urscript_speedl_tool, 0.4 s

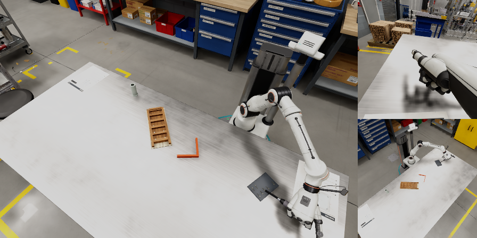R 619 1077 193, 28 89 -36, -74 -4 -67, 0, tips 92 136 113, 31 53 87, 8 50 78, -17 52 69, -40 56 88. Base. Camera 1847, 0 78 63, 100 0 0

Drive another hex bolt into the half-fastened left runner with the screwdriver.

speedl(in_tool([-0.019, -0.002, -0.012, 0.00, 0.00, 0.00]), a=5)
rq_move(255)
set_thumb([0.000, 0.000, 0.000])
set_index([0.000, 0.000, 0.000])
set_middle([0.000, 0.000, 0.000])
set_ring([0.000, 0.000, 0.000])
set_little([0.000, 0.000, 0.000])
set_base([0.000, 0.000, 0.000])
